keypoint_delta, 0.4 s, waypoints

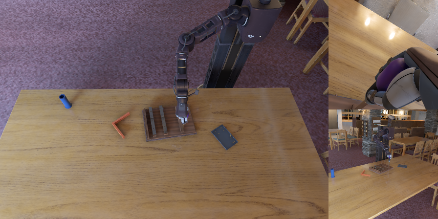R 137 1008 560, 18 98 -5, -15 -3 -99, 18, tips 17 23 104, 20 52 105, 5 56 104, -9 36 47, -18 35 42. Base. Camera 1180, 1 85 52, 100 -2 0

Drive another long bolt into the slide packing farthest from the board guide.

R499502499499500483504501519t499528489i498489496m500486495r500500500l500500501 B500500500
